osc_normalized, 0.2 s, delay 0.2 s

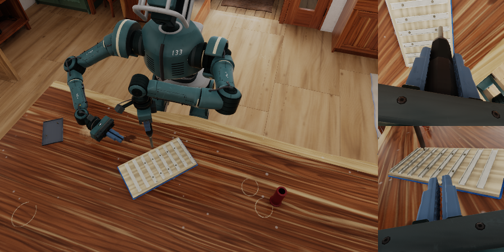R 431 -109 83, 17 97 -18, 99 -17 1, 5. L 423 40 239, 1 0 -100, -86 -50 -1, 28. Base. Camera 978 407 1072, -57 -20 -80, -32 95 -1

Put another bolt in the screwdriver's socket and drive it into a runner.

[0.000, 0.000, 0.000, 0.000, 0.000, 0.000, 0.86, -0.017, 0.244, -0.070, 0.000, 0.000, 0.000, 1.00, 0.000, 0.000, 0.000]
